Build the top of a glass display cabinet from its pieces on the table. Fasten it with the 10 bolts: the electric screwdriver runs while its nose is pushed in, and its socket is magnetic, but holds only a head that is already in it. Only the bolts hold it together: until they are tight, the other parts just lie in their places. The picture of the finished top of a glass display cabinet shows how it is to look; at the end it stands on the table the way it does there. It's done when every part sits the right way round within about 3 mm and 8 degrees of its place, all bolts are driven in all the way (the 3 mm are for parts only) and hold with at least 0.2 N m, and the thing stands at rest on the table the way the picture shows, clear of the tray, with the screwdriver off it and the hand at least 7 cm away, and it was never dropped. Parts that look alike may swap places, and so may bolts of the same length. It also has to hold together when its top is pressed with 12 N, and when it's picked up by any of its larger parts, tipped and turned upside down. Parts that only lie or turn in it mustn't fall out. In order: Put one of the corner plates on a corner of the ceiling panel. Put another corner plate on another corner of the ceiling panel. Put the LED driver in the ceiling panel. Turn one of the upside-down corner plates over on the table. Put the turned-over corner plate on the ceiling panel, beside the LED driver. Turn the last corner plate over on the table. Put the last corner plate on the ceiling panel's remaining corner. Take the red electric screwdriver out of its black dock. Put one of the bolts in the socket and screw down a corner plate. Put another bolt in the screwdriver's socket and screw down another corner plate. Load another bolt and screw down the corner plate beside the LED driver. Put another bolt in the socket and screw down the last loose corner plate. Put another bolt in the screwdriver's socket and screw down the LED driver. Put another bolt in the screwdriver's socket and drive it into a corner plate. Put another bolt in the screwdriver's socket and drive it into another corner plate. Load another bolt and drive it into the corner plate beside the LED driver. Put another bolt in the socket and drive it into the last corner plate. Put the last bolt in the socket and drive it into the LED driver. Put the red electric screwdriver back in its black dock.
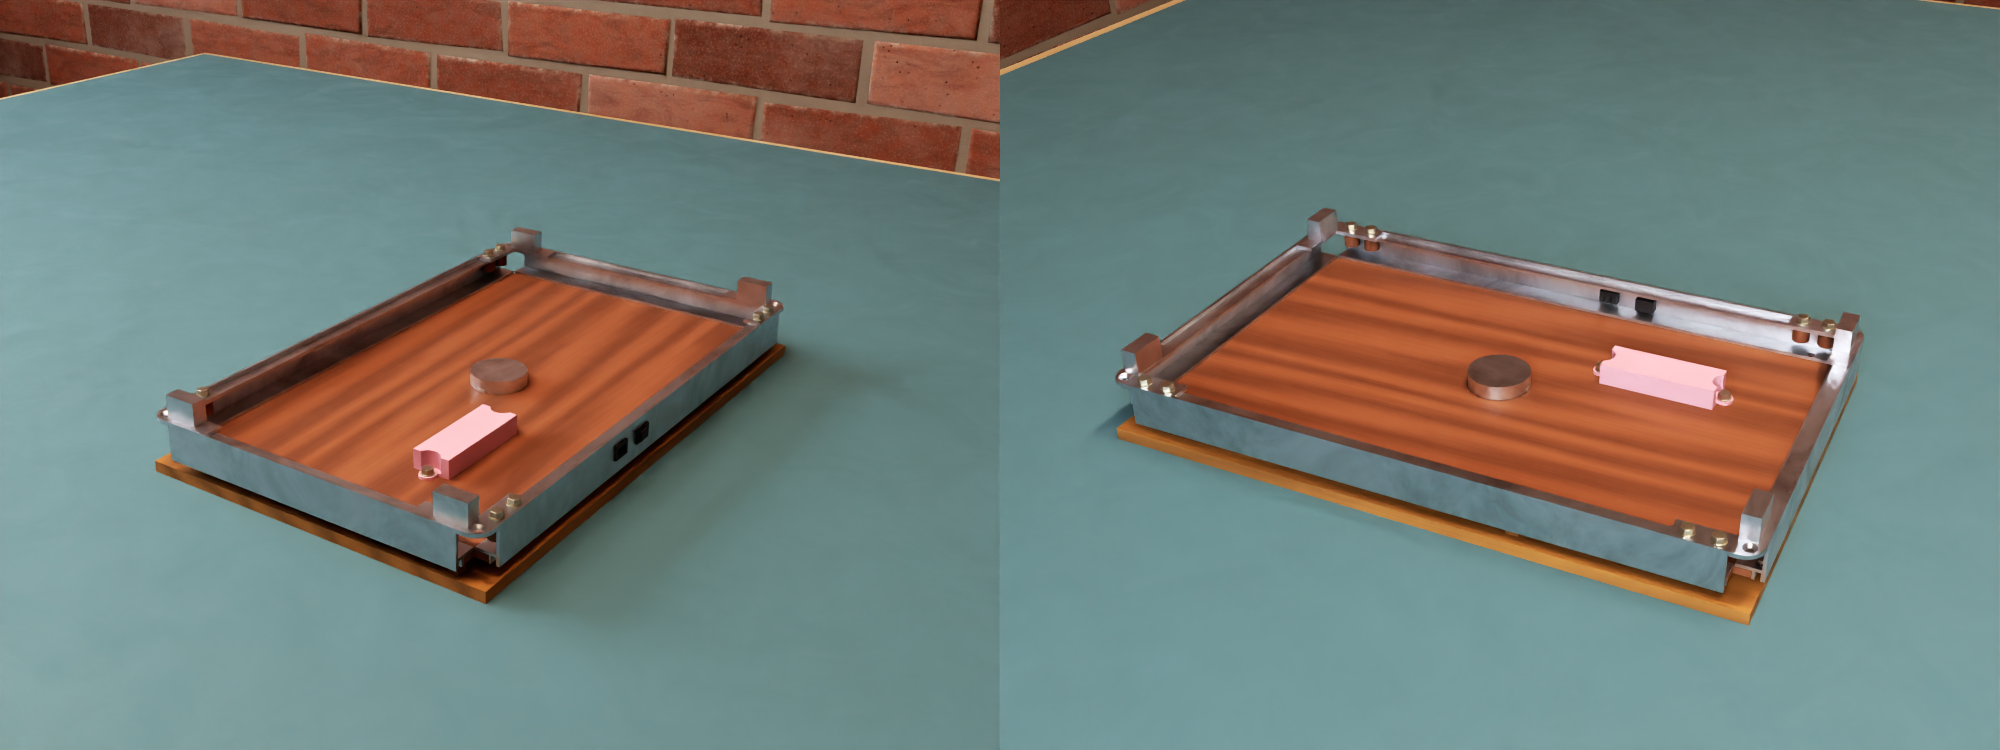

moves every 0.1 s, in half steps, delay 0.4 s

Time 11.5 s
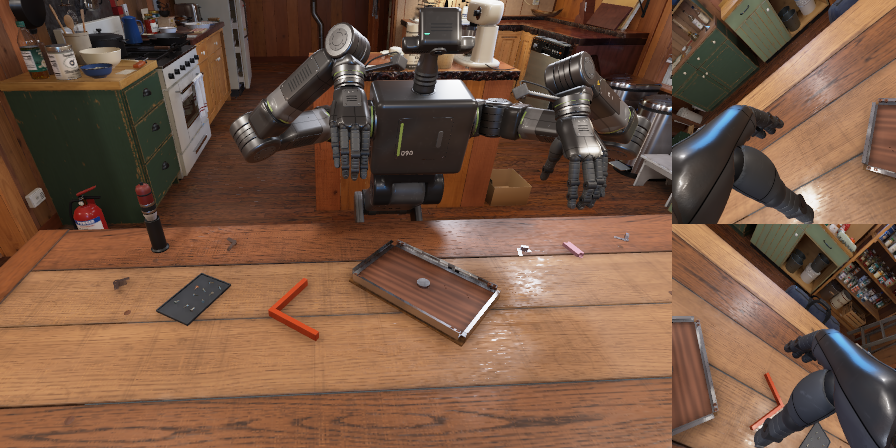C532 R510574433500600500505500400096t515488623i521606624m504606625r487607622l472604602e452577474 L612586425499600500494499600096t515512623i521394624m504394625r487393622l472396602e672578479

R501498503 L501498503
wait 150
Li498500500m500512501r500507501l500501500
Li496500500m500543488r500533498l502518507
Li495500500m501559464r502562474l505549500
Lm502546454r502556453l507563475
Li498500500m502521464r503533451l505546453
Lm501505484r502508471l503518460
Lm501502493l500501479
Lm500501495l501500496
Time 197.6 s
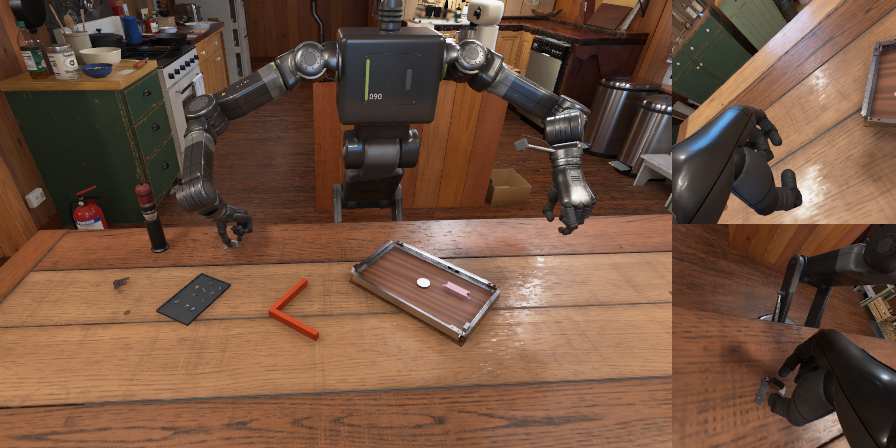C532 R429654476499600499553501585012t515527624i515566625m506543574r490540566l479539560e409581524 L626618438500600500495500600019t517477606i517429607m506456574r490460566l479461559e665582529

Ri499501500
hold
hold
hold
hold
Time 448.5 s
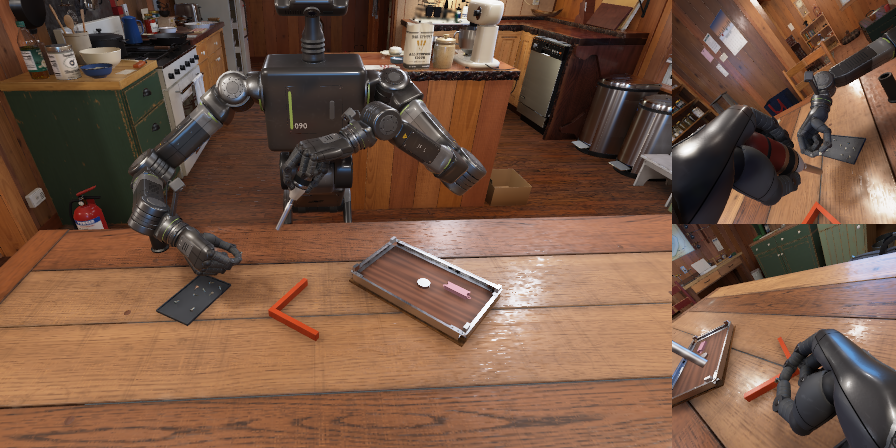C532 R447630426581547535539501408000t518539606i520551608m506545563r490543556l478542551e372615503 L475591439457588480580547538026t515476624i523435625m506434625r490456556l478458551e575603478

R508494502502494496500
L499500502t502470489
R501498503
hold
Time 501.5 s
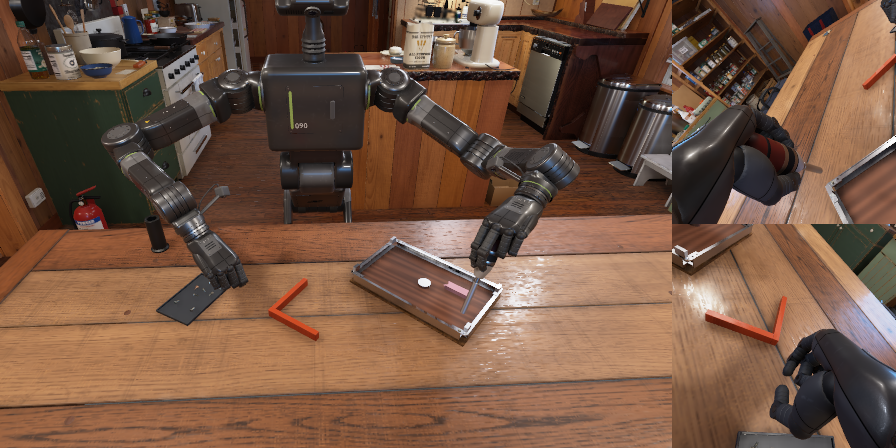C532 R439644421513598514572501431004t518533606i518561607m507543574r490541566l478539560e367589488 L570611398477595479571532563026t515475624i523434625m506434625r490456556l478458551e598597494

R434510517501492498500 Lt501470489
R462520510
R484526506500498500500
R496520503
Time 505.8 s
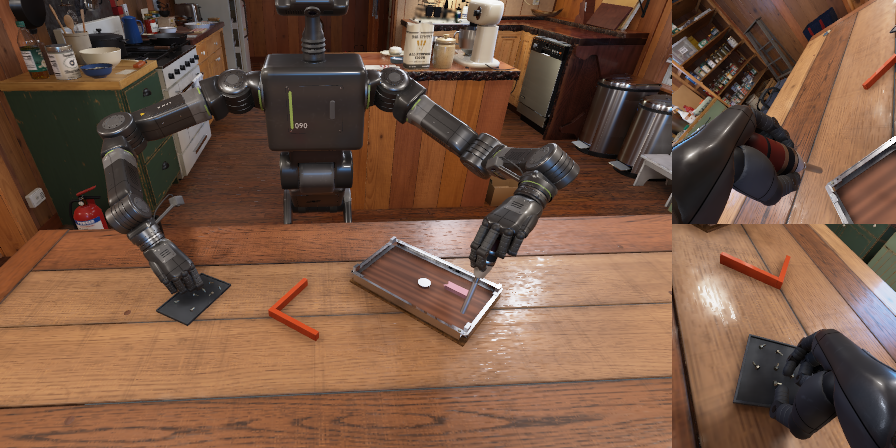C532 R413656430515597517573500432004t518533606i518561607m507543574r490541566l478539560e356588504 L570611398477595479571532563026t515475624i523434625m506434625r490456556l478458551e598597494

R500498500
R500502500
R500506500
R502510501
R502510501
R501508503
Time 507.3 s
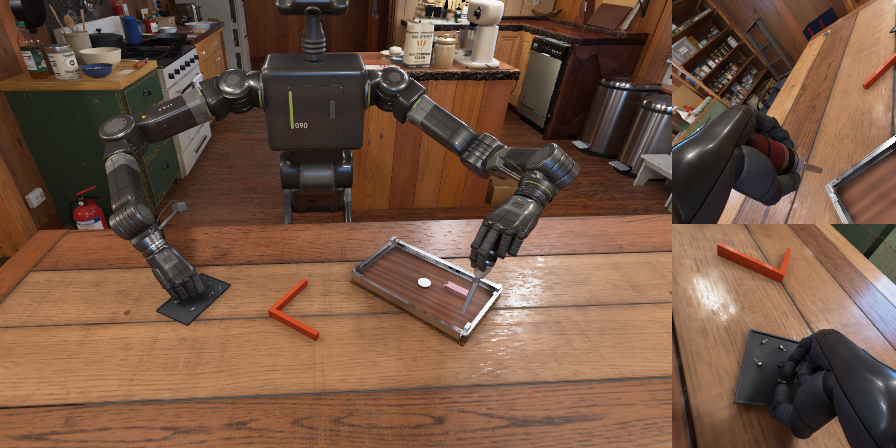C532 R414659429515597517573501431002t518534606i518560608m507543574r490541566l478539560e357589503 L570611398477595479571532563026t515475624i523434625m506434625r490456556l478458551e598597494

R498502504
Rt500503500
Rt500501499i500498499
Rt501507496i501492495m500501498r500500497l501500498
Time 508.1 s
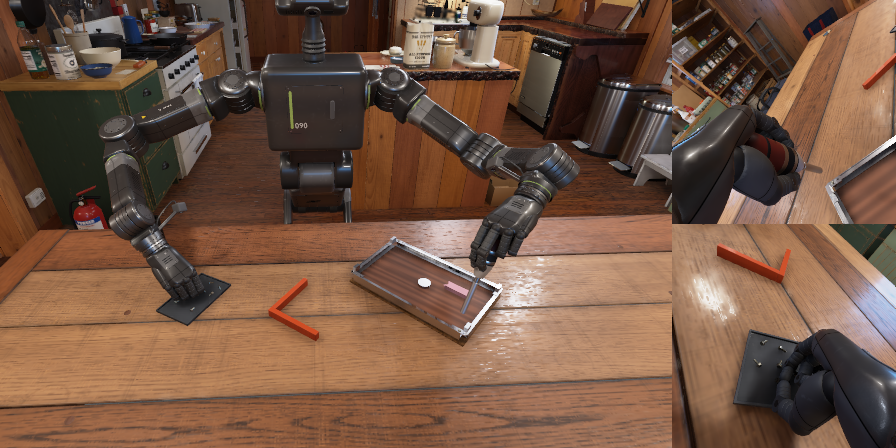C532 R414659429516597516573500431000t518539606i519552608m507543574r490541566l478539560e357589504 L570611398477595479571532563026t515475624i523434625m506434625r490456556l478458551e598597494

R498492504m500500497r500500497l500500498
R498484504m500500497r500500497l500500498
R501476503t503516490m500500497l500501498
R501470503m500500497r499500497l500501498
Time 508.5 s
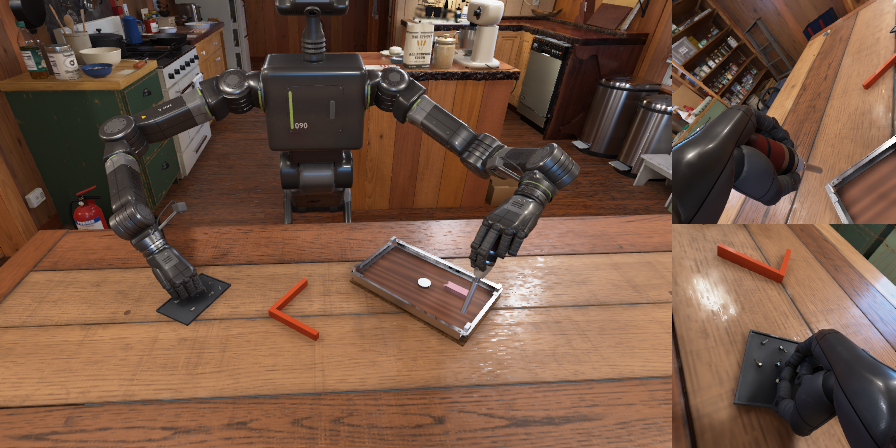C532 R414659429516597516573500431000t517539606i519551608m507543570r490540563l479539557e357589504 L570611398477595479571532563026t515475624i523434625m506434625r490456556l478458551e598597494

R499466502m500500497l500501498
R497470501r500501498l500501498
Rm500501498r500501498l500501498
R499492502
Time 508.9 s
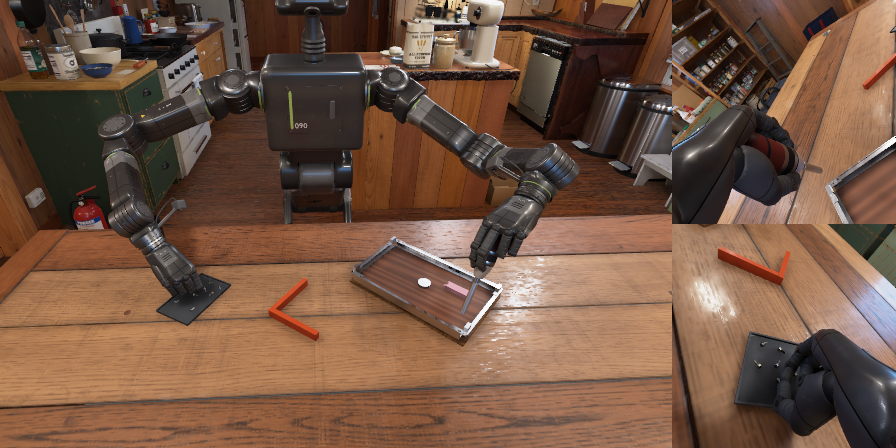C532 R414657430515597517573500431000t517539606i519551608m507544567r491540560l479540554e357588504 L570611398477595479571532563026t515475624i523434625m506434625r490456556l478458551e598597494

Rm500501499r500501499
Rr500502499
hold
hold
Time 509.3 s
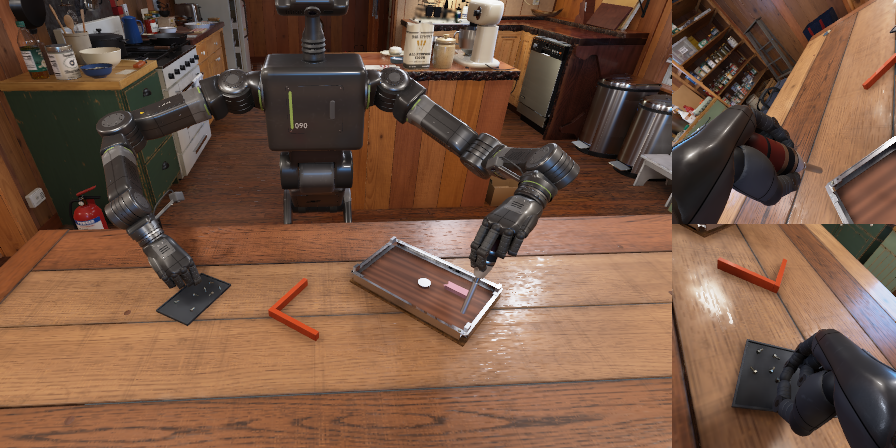C532 R413652429515597517573500431000t517539606i519551608m507544564r490541557l478541552e356586505 L570611398477595479571532563026t515475624i523434625m506434625r490456556l478458551e598597494

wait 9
R502492501501500498500 L496492505
R503474499504502495500 L485480508
R508456497509504491500 L469470514497502501500
R521454497515506483500 L442468523496504503500
R537462498520508476500 L420474533498506504500
R546470496524510474500 L409478538498506504500
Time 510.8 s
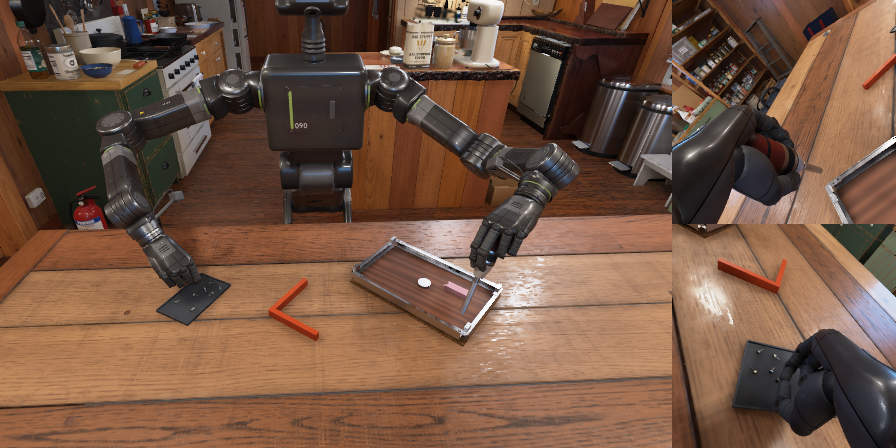C532 R414652430516597517573500431000t517539606i519551608m507545563r490543556l478541551e356586505 L570610398477595479571532563026t515475624i523434625m506434625r490456556l478458551e598597494

R549472495525510472500 L405478541498506504500
R552474494525510472500 L404478543496504505500
R554474495525510472500 L404478543497506505500
R553476496525510472500 L404478543497506505500
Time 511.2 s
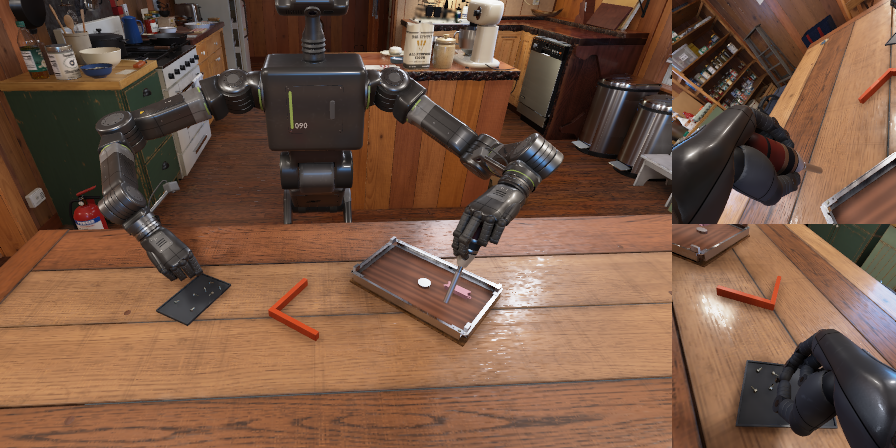C532 R418644429527593525570499428000t517539606i519551608m507545563r490543556l478541551e357586503 L560606401475594478572533561026t515475624i523434625m506434625r490456556l478458551e598599495

R552476498523510471500e517514479 L403478540497506505500
R552474498524510469500 L401480539496506505500
R550474497521510470500 L404480538496506505500
R550476497521508470500 L406478539497506505500
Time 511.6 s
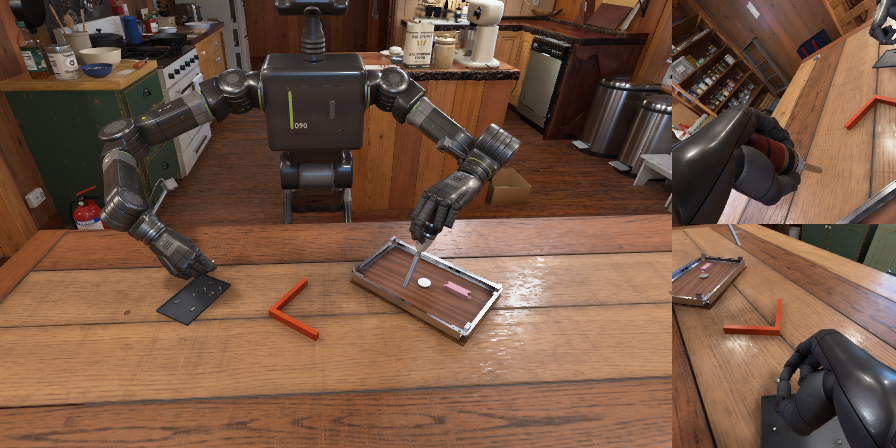C532 R429639428545581538565499424000t517539606i519551608m507545563r490543556l478541551e360590498 L541602409472593477573536558026t515475624i523434625m506434625r490456556l478458551e597602496

R544478497517508473500 L408476540497506505500
R541478498517508475500 L405478541498506504500
R537482498515508478500 L405478541496506503500
R529486499512506484500 L407480542496506505500
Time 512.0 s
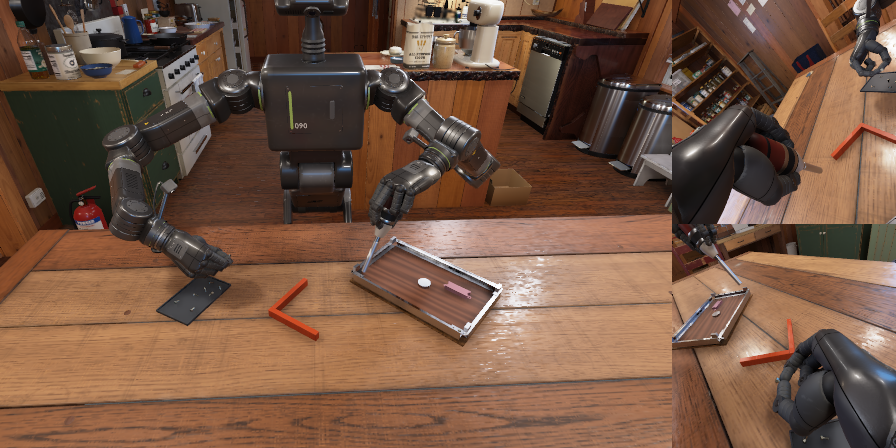C532 R440633428563563546559499419000t517539606i519551608m507545563r490543556l478541551e363593495 L521599416469592476574540554026t515475624i523435625m506434625r490456556l478458551e593605494

R521488499508504488500 L409480543496506505500
R513492502 L409480543497504505500i499512496
R505496503502502496500 L409478541497504505500
L410480539497506505500
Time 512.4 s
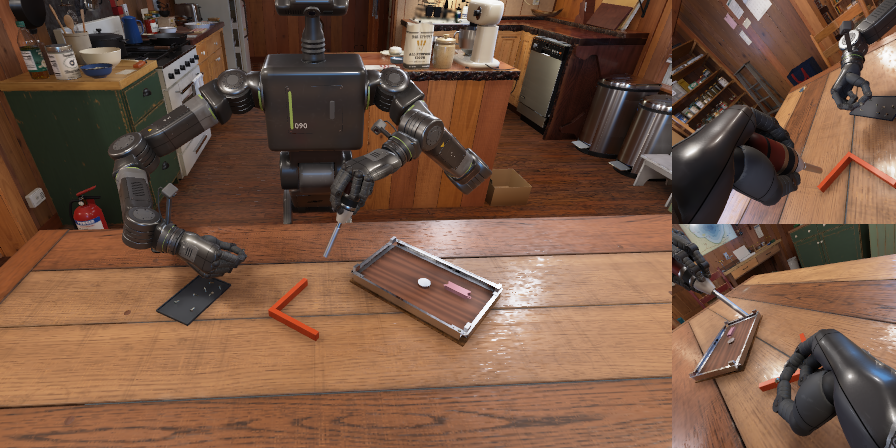C532 R449629427575545549555499416000t517539606i519551608m507545563r490543556l478541551e367598493 L502595424465591476575542551026t515475624i523435625m506434625r490456556l478458551e586606488

R499496502500500500500 L417484535496506503500
L432492527496504503500
R502498501 L448504515
L466518501
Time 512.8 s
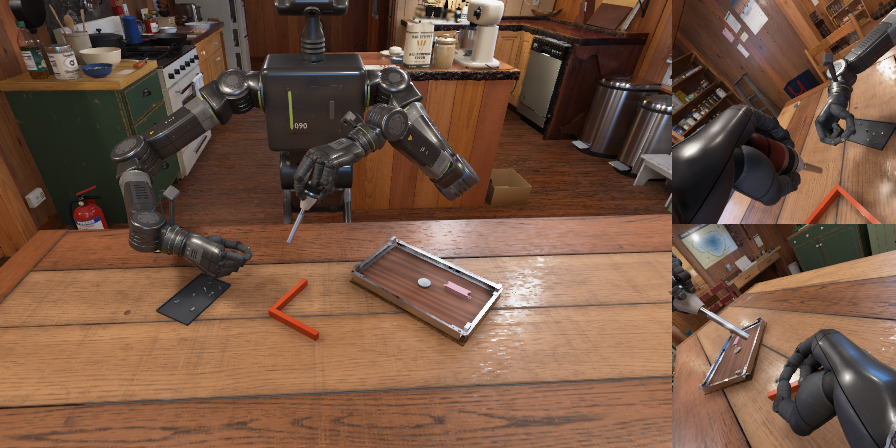C532 R452627427578539549553500415000t517539606i519551608m507545563r490543556l478541551e368599493 L483592432462589475575546547026t515475624i524435625m506434625r490456556l478458551e576608482

L480522495
L493516497
hold
hold
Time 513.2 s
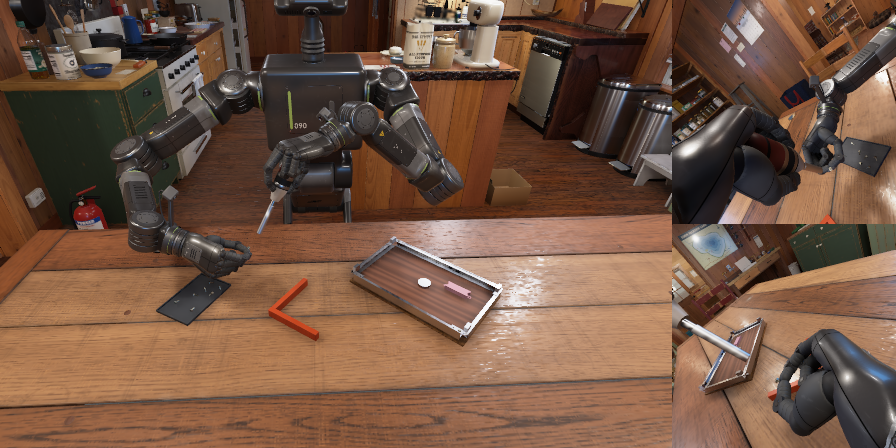C532 R451627427578539549553500415000t517539606i519551608m507545563r490543556l478541551e368599493 L468591436459588474576548544026t515475624i525435625m506434625r490456556l478458551e566609477

R501496503
hold
hold
hold
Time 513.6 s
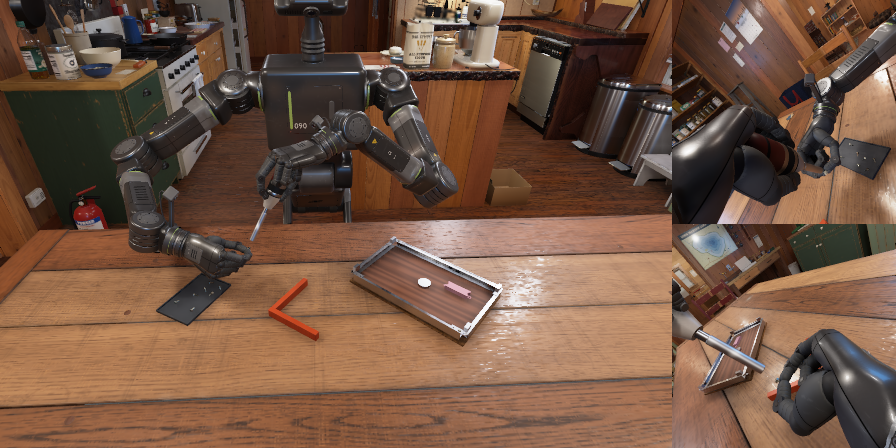C532 R451627427578539549553500415000t517539606i519551608m507545563r490543556l478541551e368599493 L466595435459588474576548544026t515475624i525435625m506434625r490456556l478458551e564611478

Lt503470489
hold
hold
hold
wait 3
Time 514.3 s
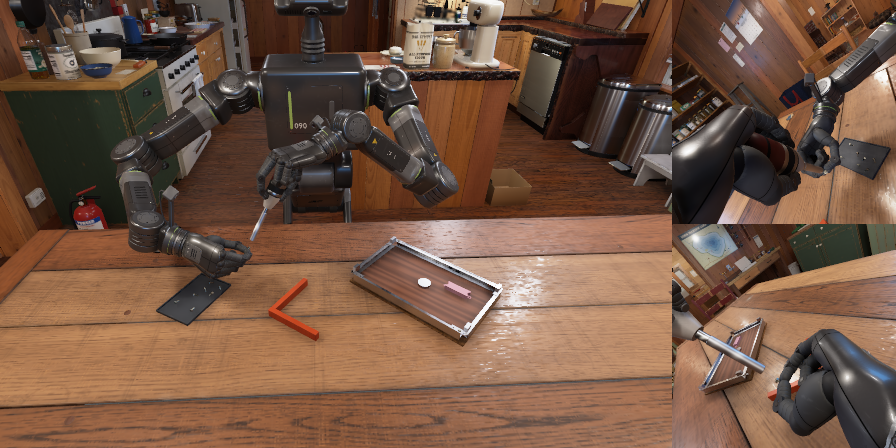C532 R451627427578539549553500415000t517539606i519551608m507545563r490543556l478541551e368599493 L466595435459588474576548544026t515475624i524435625m506434625r490456556l478458551e564611478

hold
hold
hold
Li497512496
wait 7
Ri504485488 L501496503
L499502502
L496508500
L494514499
L496514500
L499508502
L502500501
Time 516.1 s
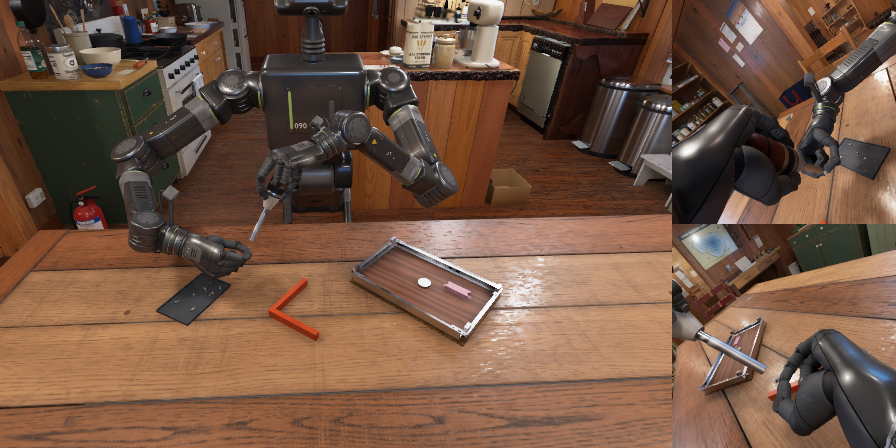C532 R451627427578539549553500415000t517539606i519551608m507545563r490543556l478541551e368599493 L465596435459588474576548544026t515475624i524435625m506434625r490456556l478458551e563611478

hold
hold
hold
hold
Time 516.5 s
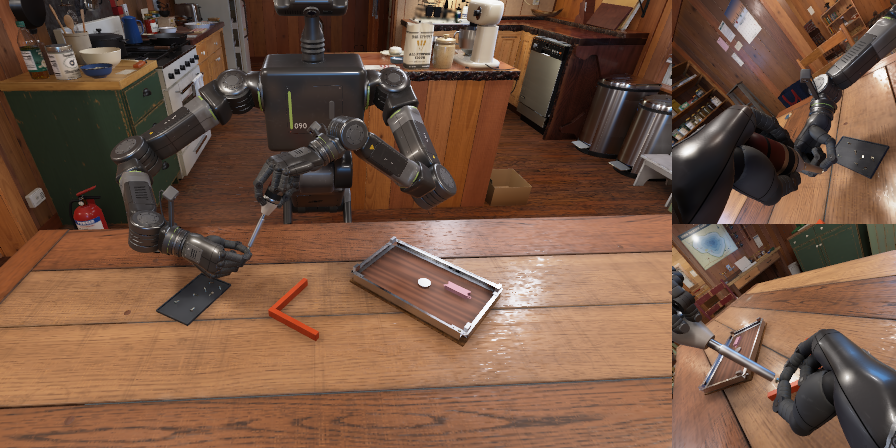C532 R451627427578539549553500415000t517539606i519551608m507545563r490543556l478541551e368599493 L464598435459588474576548544026t515475624i524435625m506434625r490456556l478458551e563613479

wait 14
Lt502470489
L501498503
Rt504516491 L499502502
L498506504
L499504502
L499502502
Ri504484488 L499500502
L498500504
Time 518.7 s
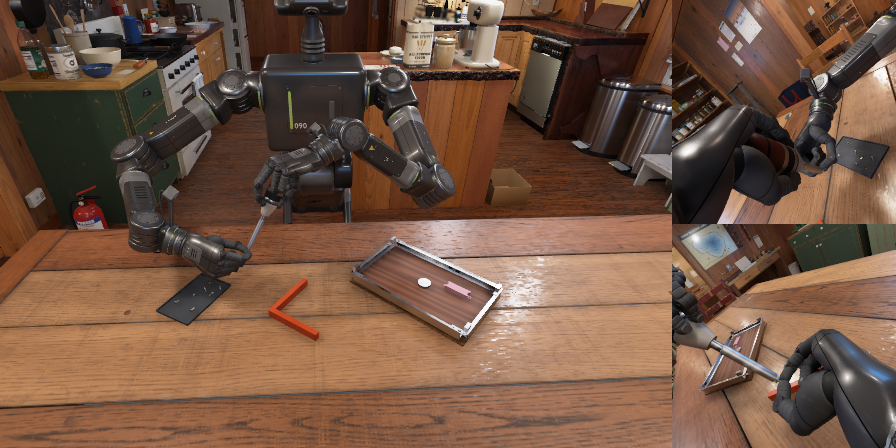C532 R451627427578539549553500415000t517539606i519551608m507545563r490543556l478541551e368599493 L464599435459588474576548544026t515475624i524435625m506434625r490456556l478458551e563613479

L499498502
L500498500
L504498497
hold
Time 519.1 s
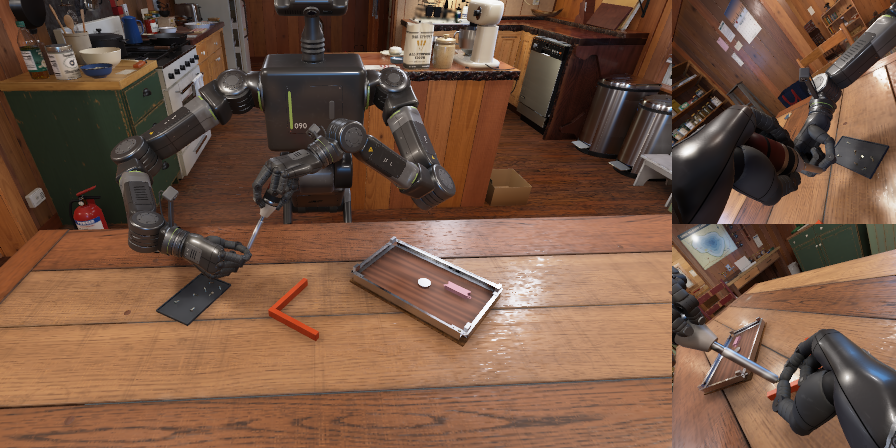C532 R451628427578539549553500415000t518539606i519551608m507545563r490543556l478541551e368599493 L463599435459588474576548544026t515475624i524435625m506434625r490456556l478458551e562613479

L506500501
L505502503
L504502506
L501500507
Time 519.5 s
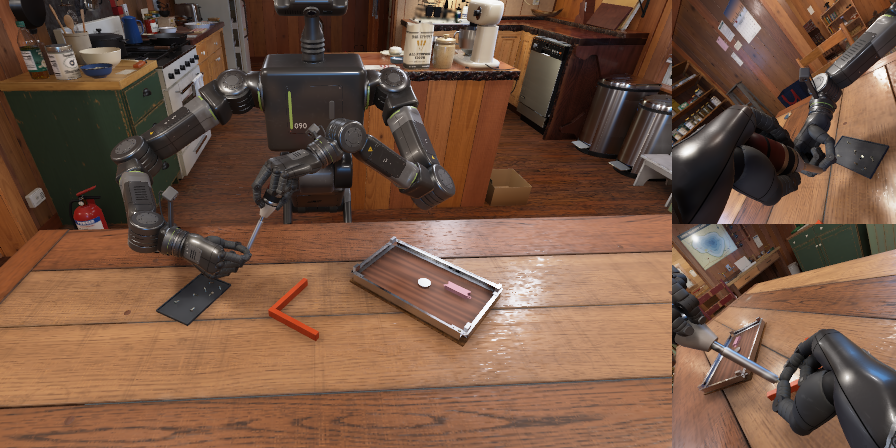C532 R451628427578539549553500415000t518539606i519551608m507545563r490543556l478541551e368599493 L463599434459588475576548544026t515476624i524435625m506434625r490456556l478458551e562613479

Ri504484487 L497498505
hold
L500498500
L501498498496508498500
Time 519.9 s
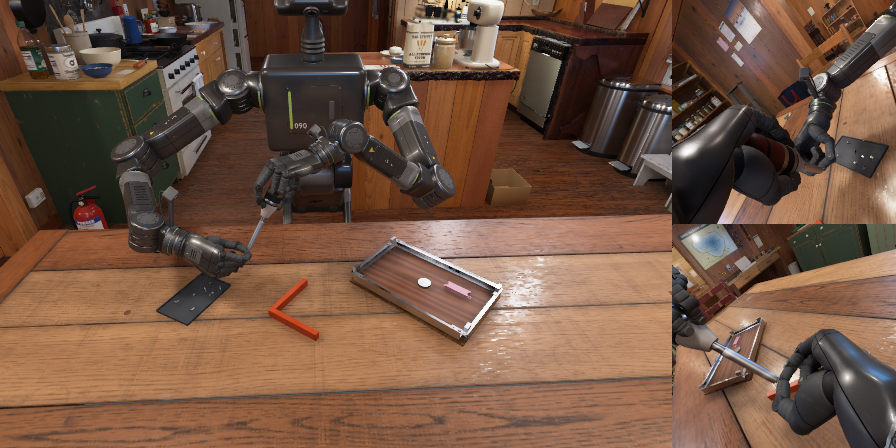C532 R451628427578539549553500415000t518539607i519551608m507545563r490543556l478541551e368599493 L464600435459587474576548544026t515475624i524435625m506434625r490456556l478458551e563613479

L502498501490522493500
L502498501483532490500
L501498503481536489500
Rt502516490 L501498503481538489500
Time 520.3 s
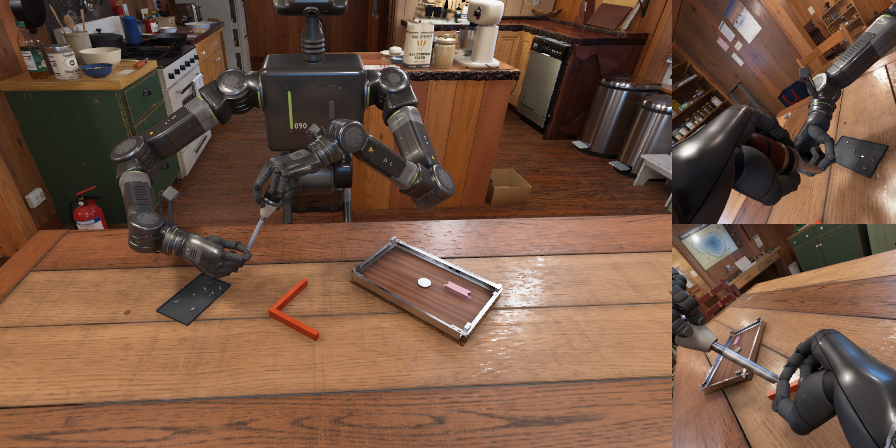C532 R451628427578539549553500415000t518539607i519551608m507545563r490543556l478541551e368599493 L463599435459588474576548544026t515475624i524435625m506434625r490456556l478458551e563613479

L501496503481538489500
L501498503481536489500
L501498503481536489500m499511496
L501498503481536489500
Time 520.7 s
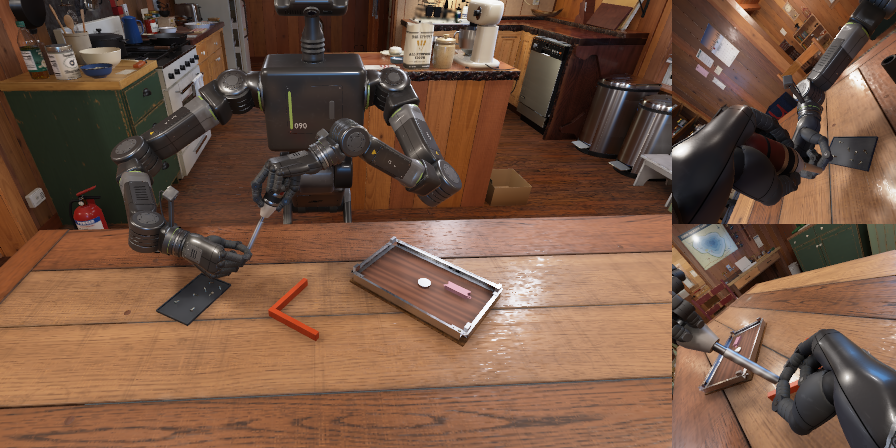C532 R451627427578539549553500415000t518539607i519551608m507545563r490543556l478541551e368599493 L463600435460588473586546522026t515475624i524435625m506434625r490456556l478458551e565609477

L502498501481536489500
L502498501481536489500
L503498504481536489500
L503498504481536489500
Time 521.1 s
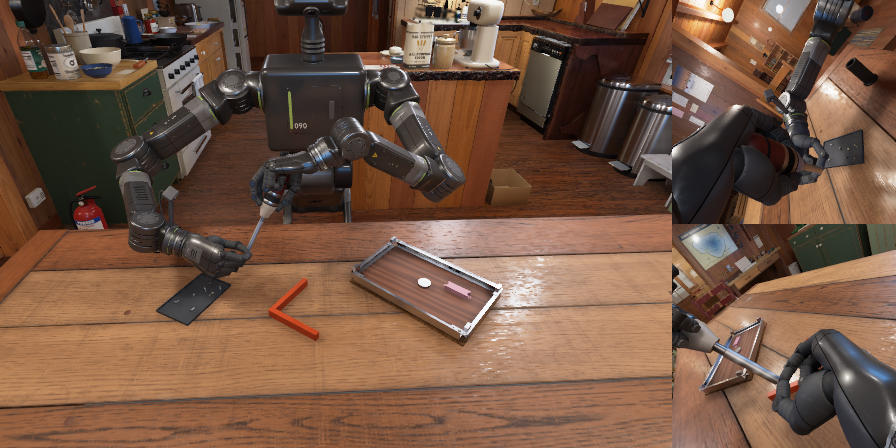C532 R451627427578539549553500415000t518539607i519551608m507545563r490543556l478541551e368599493 L463600435460587472592540493026t515475624i524435625m506434625r490456556l478458551e566604475

L501498503481538489500
L501498503481538489500
L501500503479536488500t501471489
L501498503479536488500
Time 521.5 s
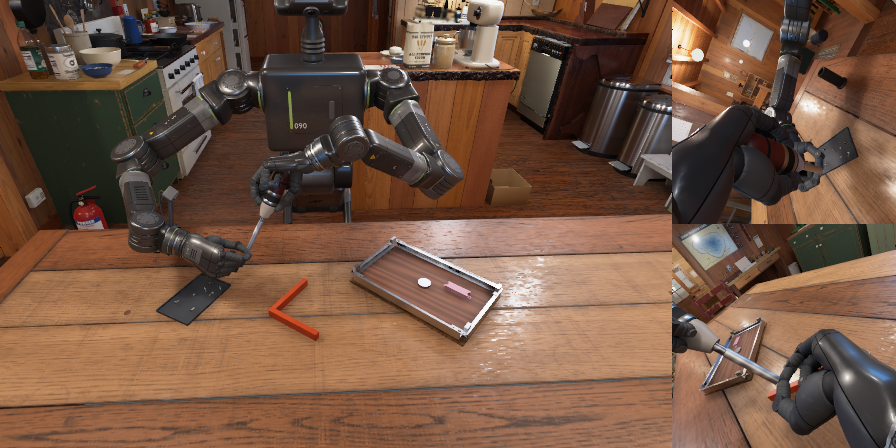C532 R451627427578539549553500415000t518539607i519551608m507545563r490543556l478541551e368599493 L463600435460587471589530466026t515475624i523434625m505434625r490456556l478458551e563601472

L501498503481536489500
L502498501486528491500
L502498501492516494500
hold
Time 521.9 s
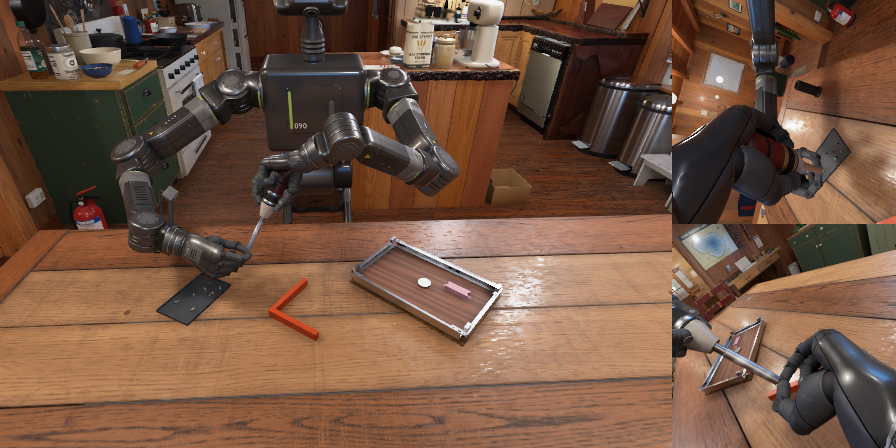C532 R451627427578539549553500415000t518539607i519551608m507545563r490543556l478541551e368599493 L463600435459586469579517442026t515475624i523434625m505434625r490456556l478458551e560597469

hold
hold
Le485516504
hold
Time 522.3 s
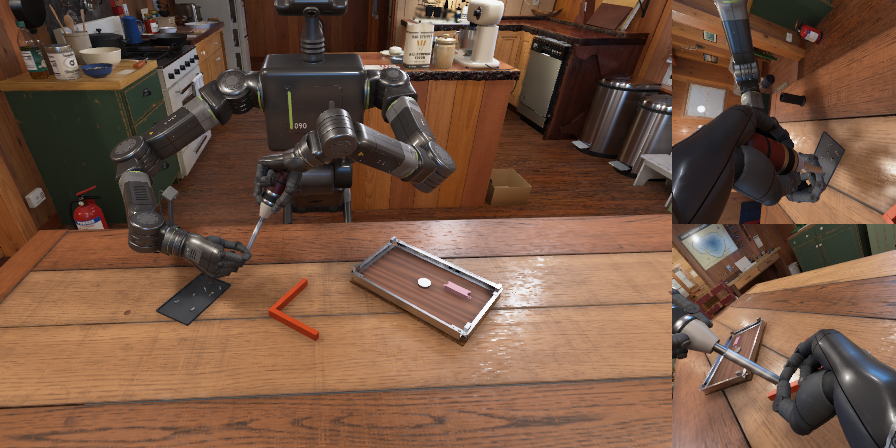C532 R451627427578539549553500415000t517540606i519551608m507545563r490543556l478541551e368599493 L463600435458586469569508428026t515475624i523434625m505434625r490456556l478458551e556593467

hold
L501498503
Lt500471490
hold
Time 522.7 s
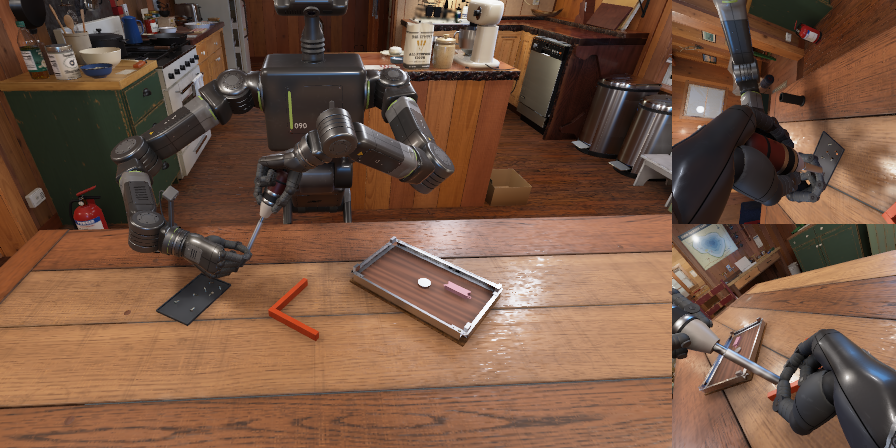C532 R451627427578539549553500415000t517540606i519551608m507545563r490543556l478541551e368599493 L463600435458586469569508428026t515475624i523434625m505434625r490456556l478458551e555594467

hold
hold
hold
hold
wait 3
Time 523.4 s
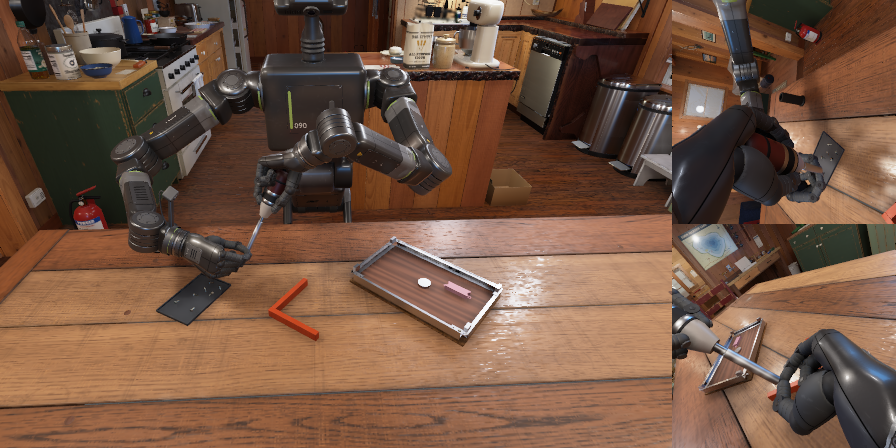C532 R451627427578539549553500415000t518539606i519551608m507545563r490543556l478541551e368599493 L463600435459586469569508428026t515475624i523435625m505434625r490456556l478458551e554595467

hold
Rt503514491i504486489
R502498501t502510494i502489492
R502500501t502507496i502492494
Rt501505497i501494495
R501500503t501503498i501495496
Rt501502499i501496497
R499500502m500500501r499500501l500500501
R497504501t501501499i501497498m500500503r500499502l500500502
R496508500i500498498m500499504r500499503l501499503
R495512497t499501499m500499504r500499503
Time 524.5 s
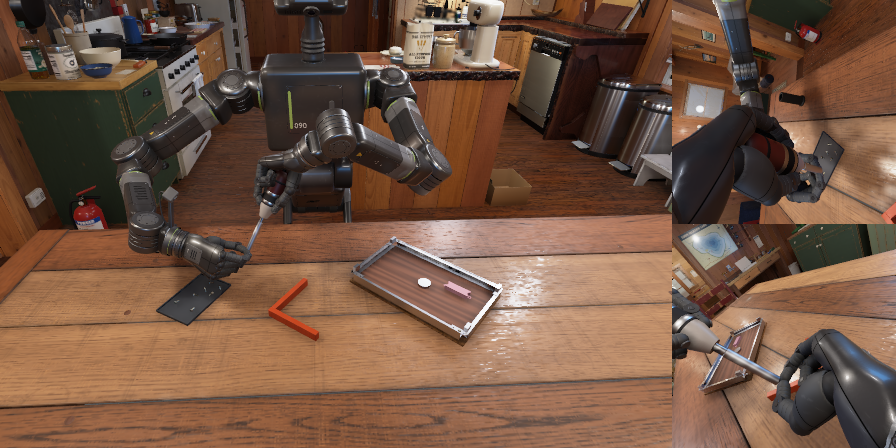C532 R451628427578539549553500415000t518539606i519551608m507545563r490543556l478541551e368599493 L463600435459586469569508428026t514475624i523435625m505434625r490456556l478458551e554595467

R493512497t499501500i500498499m500499503r500499503l501499502
R495510497t499501500i500499500m500500503l500499502
R496508498r500499502
R500504500l500500502
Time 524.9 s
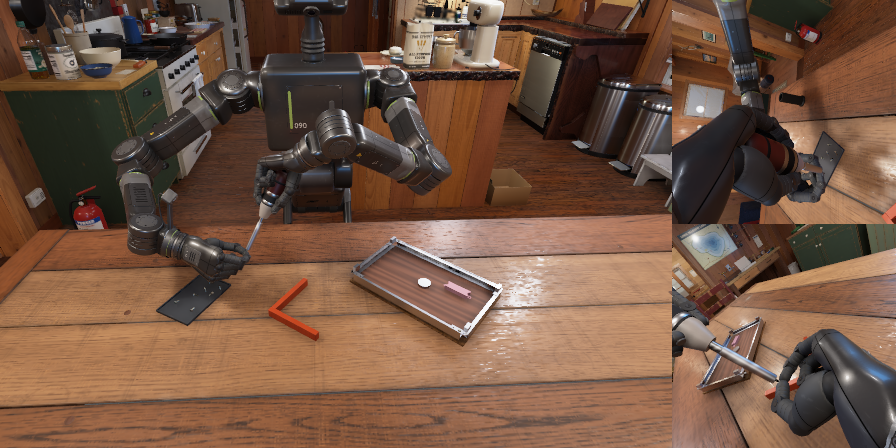C532 R450629426578539549553500415000t519539606i519551607m507544566r490542558l478541553e368600493 L463600435459586469569508428026t514475624i523434625m505434625r490456556l478458551e554595467

Rm499500501r500500502
R501498503m499500501
hold
R501498503m500500501
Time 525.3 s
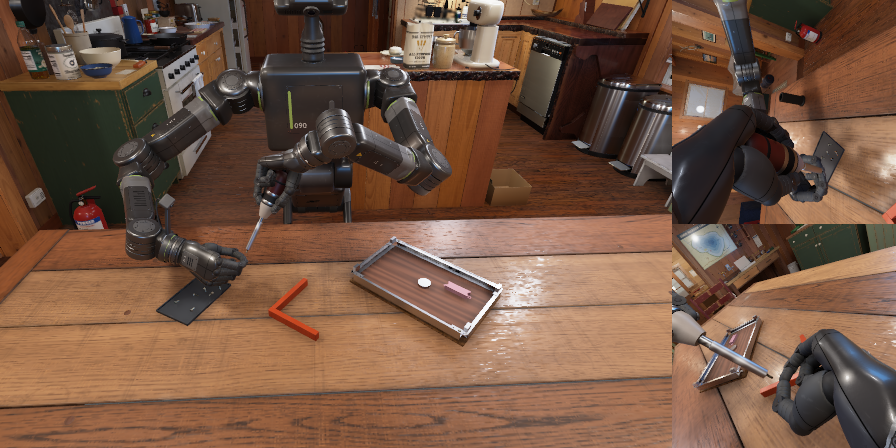C532 R449632425578539549553500415000t518539606i519550607m507544569r490541561l479540555e369601492 L463600435459586469569508428026t514475624i523435625m505434625r490456556l478458551e554595467

Rm500500501
hold
hold
hold
hold
Rm500500501
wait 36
R505498503 L505496503500498500500
R525498503498500504500t500499500i500502500m500500501r500499501l500499501 L526496501501492498500
R551500505496502509500t500496500i499507500m500500502r500500502l500500502e507494486 L552498498504482495500
R581500508494502513500t500494500i499510500m500500502l500500502 L580500496507474495500
R598500509490504515500m500500502r500500502l500500502 L596502495508466493500
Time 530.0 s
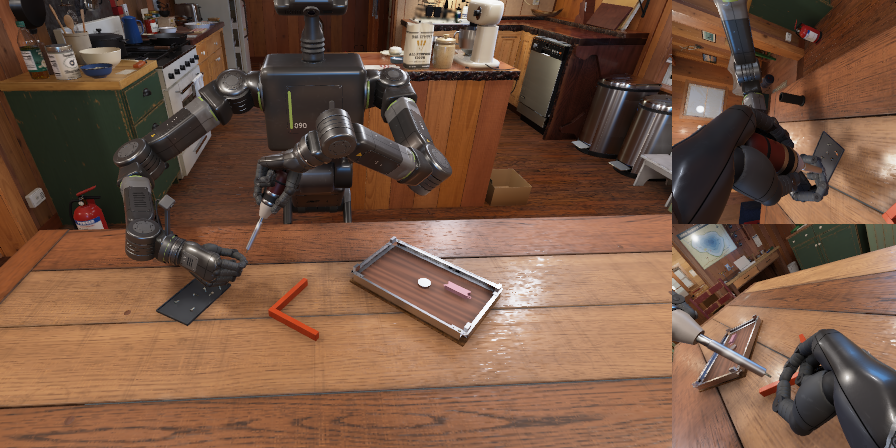C532 R449632425578539549553500415000t518539606i519550607m506543571r490541563l479540557e369601492 L463600435459586469569508428026t514475624i523435625m505434625r490456556l478458551e554595467

R607500509490504517500i499505501 L605502495509464491500
R606500506490504517500e531480455 L605502495510464489500
R608502505492504516500r500500501 L605502493510464489500
R608502505492504516500 L605504493509462491500
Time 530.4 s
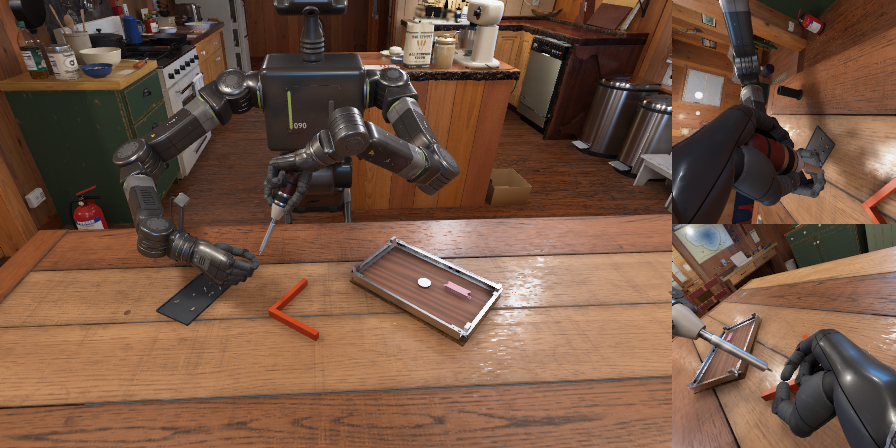C532 R457632426576544547553500415000t518536606i519556607m506543573r490541564l478540558e370600490 L472601434464587467577508436026t514475624i523435625m505434625r490456556l478458551e562596469

R610504506490504517500 L605506493511462492500
R610506506490504517500e564452431 L607506494512462493500
R607506507490504517500 L607504494512464493500
R606506506491504518500 L610502493512464494500e565484549
